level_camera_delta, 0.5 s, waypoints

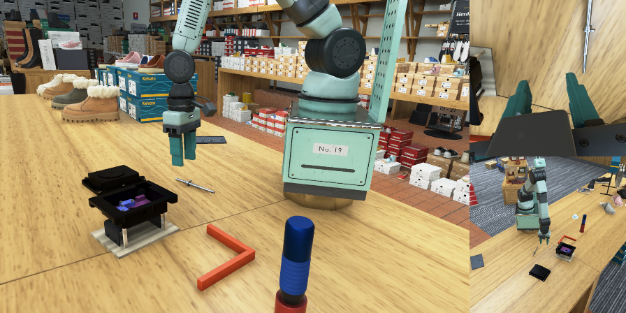R -118 273 780, 3 100 -2, 42 0 91, 46. Camera 389, 1 32 95, 100 -4 0

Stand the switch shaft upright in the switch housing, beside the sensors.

R521560571502506503503
